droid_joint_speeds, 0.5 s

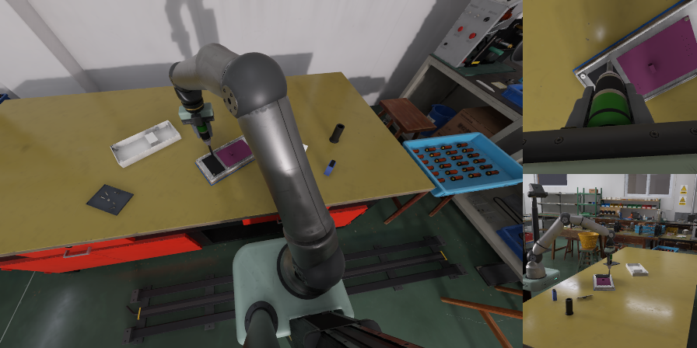R joints -25 34 5 81 -3 66 29, 553 279 151, -1 -1 -100, 3 -100 1, 37. Torso joints 404. Base. Camera 2 138 643, 55 -9 -83, -16 -99 0

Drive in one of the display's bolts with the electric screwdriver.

[0.00, 0.01, 0.00, 0.00, 0.00, -0.01, 0.00, 0.75, 0.000, 0.000, 0.000, 0.000]
